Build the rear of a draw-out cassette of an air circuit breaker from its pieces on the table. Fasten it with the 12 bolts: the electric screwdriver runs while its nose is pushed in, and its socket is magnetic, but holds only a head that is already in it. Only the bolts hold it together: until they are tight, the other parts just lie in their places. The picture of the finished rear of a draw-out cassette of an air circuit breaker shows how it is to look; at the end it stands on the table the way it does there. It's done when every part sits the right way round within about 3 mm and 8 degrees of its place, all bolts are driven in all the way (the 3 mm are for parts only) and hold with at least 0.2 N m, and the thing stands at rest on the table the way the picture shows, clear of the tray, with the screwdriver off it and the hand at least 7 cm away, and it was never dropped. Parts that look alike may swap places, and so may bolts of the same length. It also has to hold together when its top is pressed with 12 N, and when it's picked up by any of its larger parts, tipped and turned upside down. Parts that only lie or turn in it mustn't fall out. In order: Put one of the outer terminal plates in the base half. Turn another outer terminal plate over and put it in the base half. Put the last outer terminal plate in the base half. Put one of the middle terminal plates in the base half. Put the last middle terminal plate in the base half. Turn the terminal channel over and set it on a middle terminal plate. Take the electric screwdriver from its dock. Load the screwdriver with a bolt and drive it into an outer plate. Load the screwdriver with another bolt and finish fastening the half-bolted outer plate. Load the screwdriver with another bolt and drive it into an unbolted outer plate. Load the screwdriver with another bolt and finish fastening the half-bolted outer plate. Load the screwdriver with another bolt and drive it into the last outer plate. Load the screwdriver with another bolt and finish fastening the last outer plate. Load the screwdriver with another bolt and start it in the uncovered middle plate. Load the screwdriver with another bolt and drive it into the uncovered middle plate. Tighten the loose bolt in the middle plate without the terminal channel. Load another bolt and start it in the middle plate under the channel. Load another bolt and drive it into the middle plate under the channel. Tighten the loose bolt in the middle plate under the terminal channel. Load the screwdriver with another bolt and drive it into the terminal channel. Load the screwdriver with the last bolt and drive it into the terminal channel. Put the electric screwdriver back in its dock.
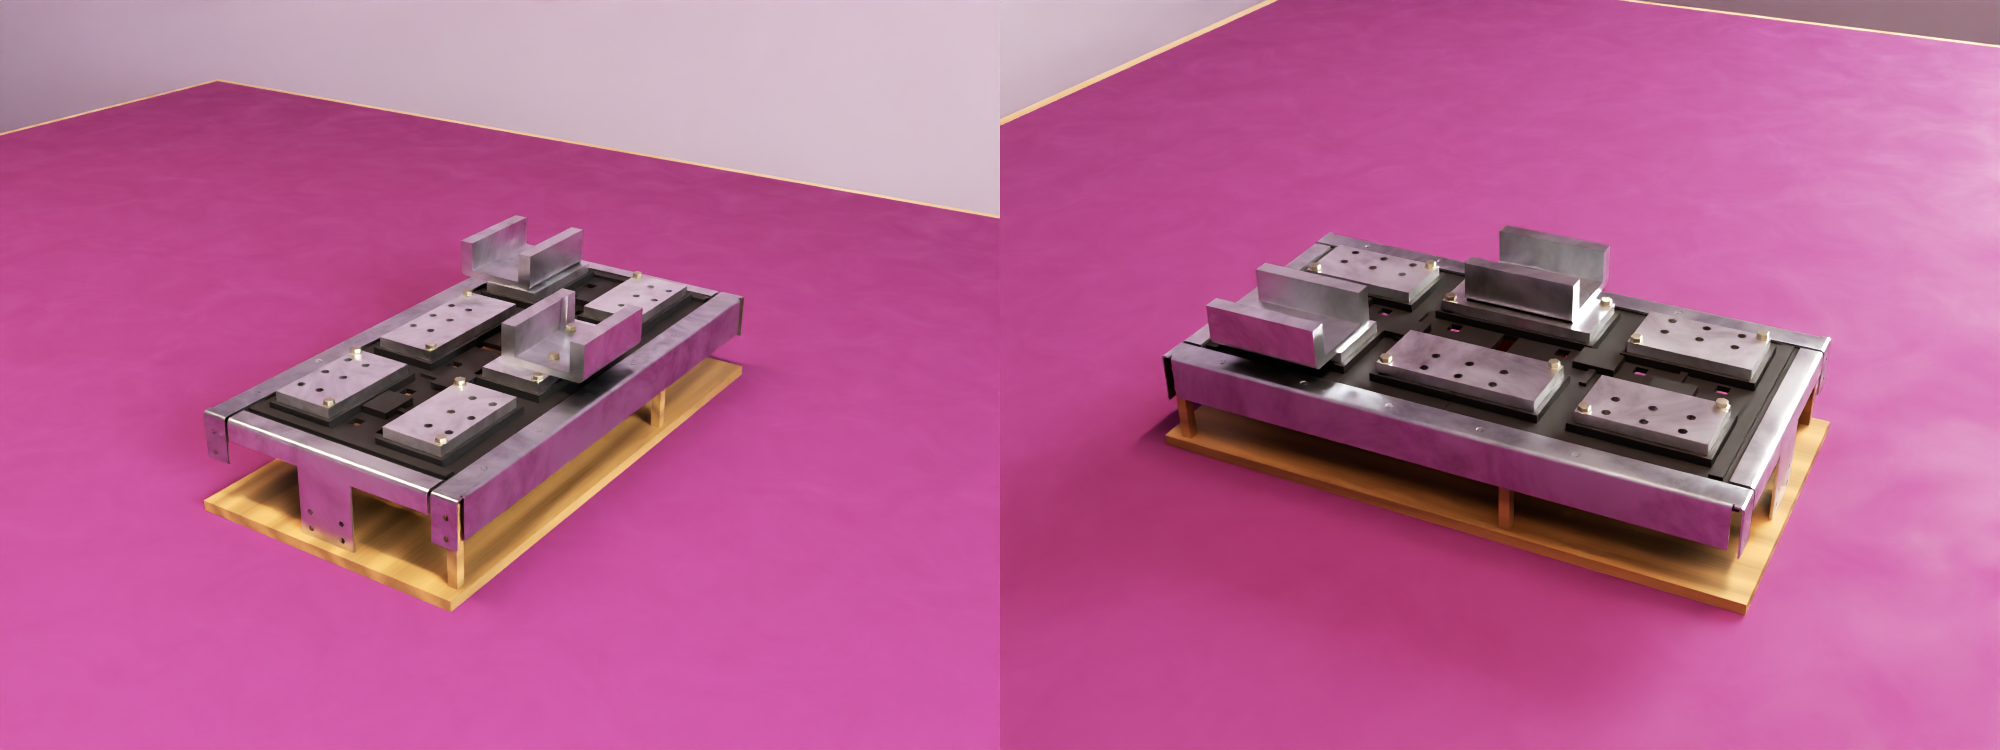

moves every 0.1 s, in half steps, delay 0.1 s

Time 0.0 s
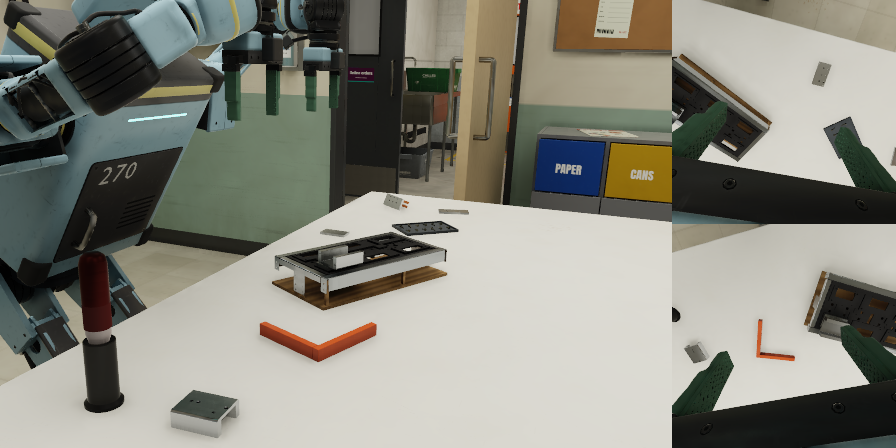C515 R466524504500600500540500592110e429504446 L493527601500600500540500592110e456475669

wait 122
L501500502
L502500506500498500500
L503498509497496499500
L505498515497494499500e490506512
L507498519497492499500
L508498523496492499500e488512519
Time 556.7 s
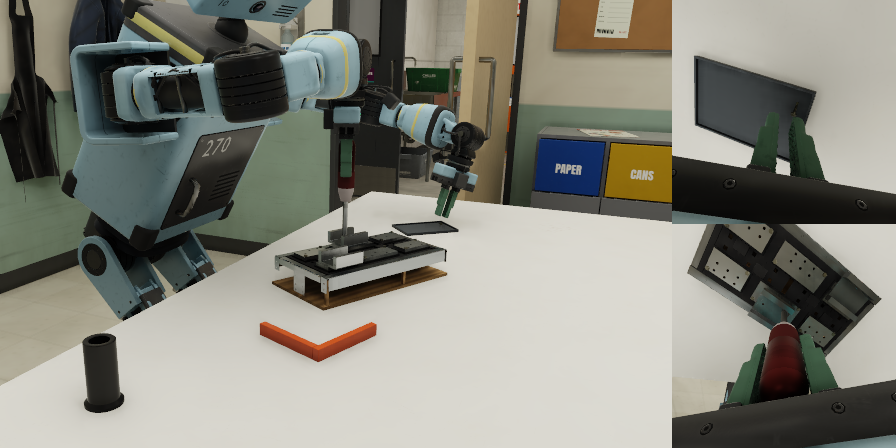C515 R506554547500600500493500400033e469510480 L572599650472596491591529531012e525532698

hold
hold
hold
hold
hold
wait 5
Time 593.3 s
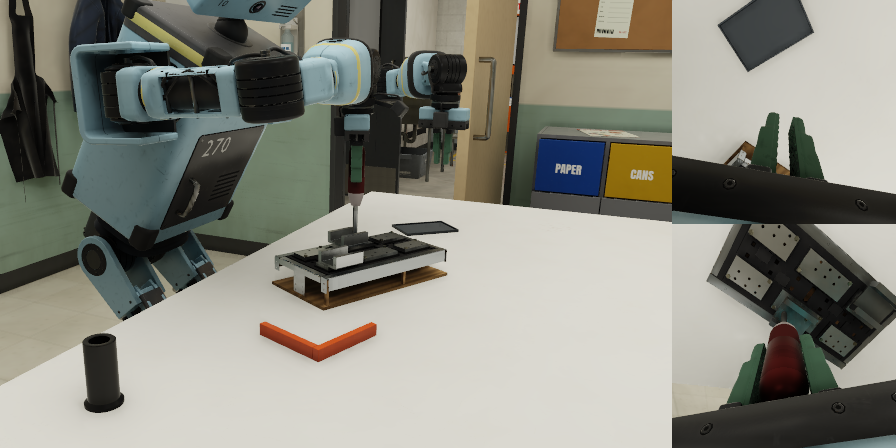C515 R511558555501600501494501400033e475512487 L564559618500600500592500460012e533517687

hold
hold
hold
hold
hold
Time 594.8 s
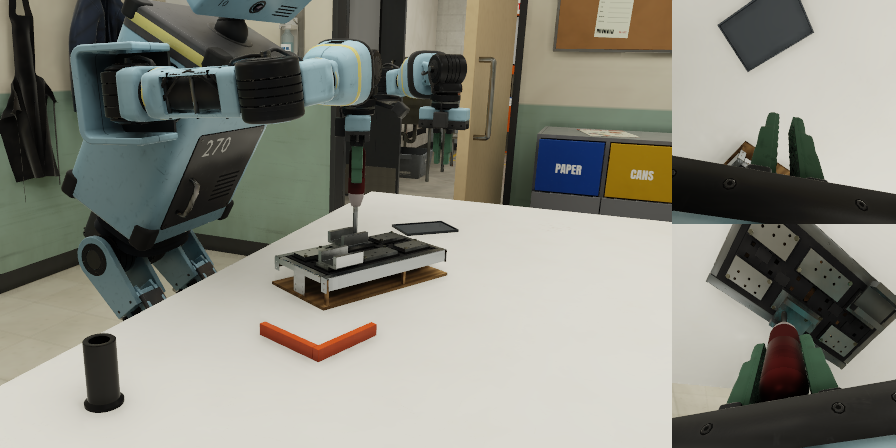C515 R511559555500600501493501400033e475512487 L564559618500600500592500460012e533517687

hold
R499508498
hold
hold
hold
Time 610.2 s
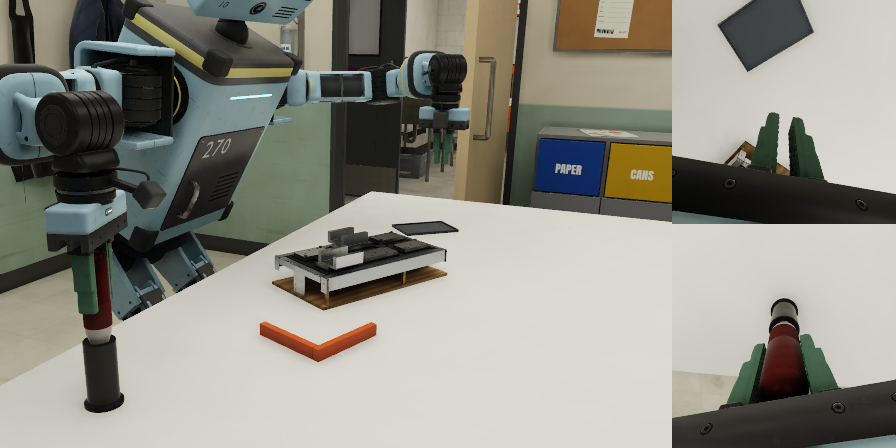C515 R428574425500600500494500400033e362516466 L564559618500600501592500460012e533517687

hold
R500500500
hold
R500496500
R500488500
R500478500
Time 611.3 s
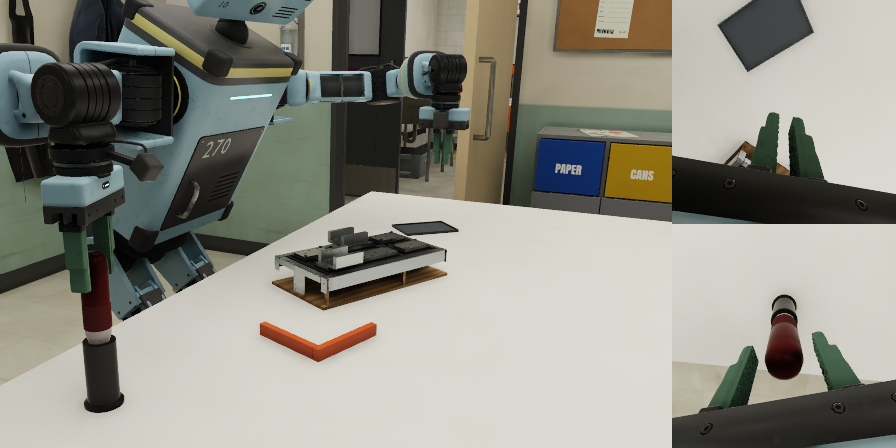C515 R427565425501600500494500400056e362516466 L564559618500600501592500460012e533517687

R501456497
R499462498
R500470500
R500480500
R500490500 L500500500
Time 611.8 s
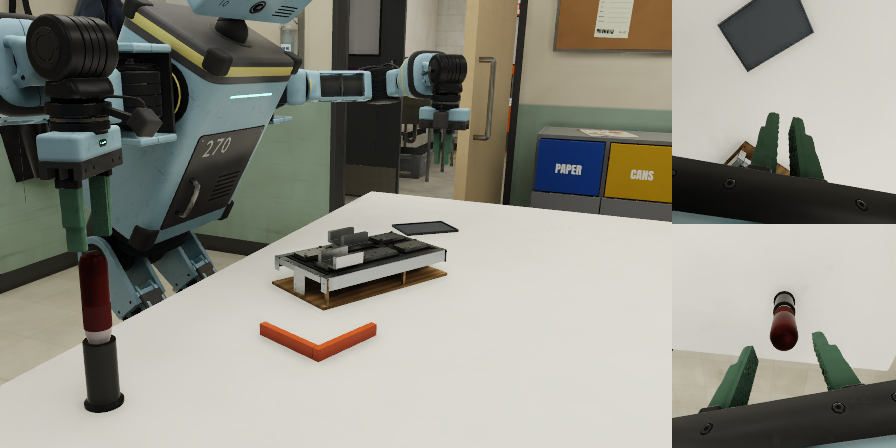C515 R428554425501600500494500400056e364516465 L564559618500600500592500460012e533517687

hold
hold
R500500500
hold
hold
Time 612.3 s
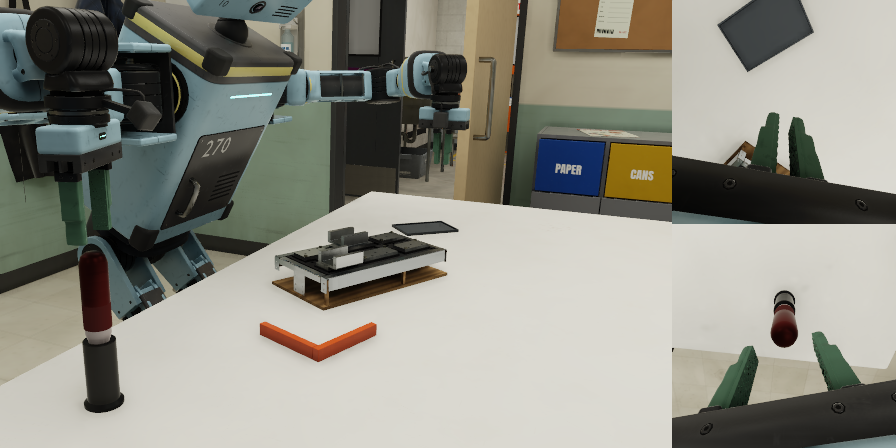C515 R428552425500600500494500400056e364516464 L564559618500600500592500460012e533517687

hold
hold
hold
hold
hold
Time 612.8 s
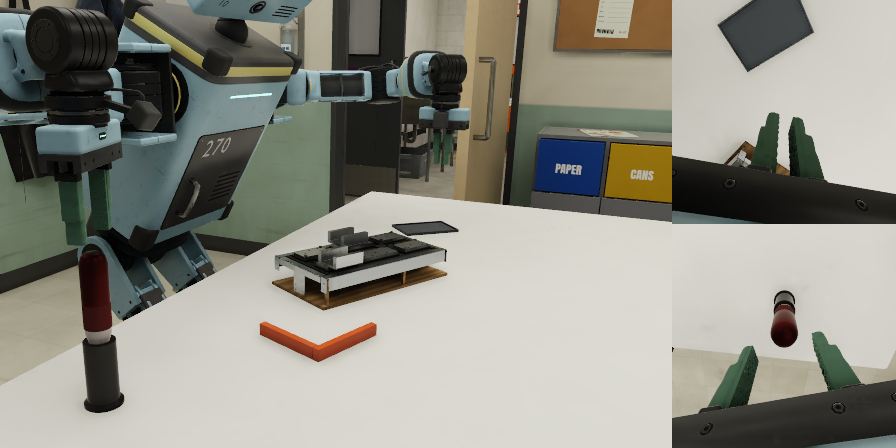C515 R428552425500600500494500400056e364516464 L564559618500600500592500460012e533517687

done
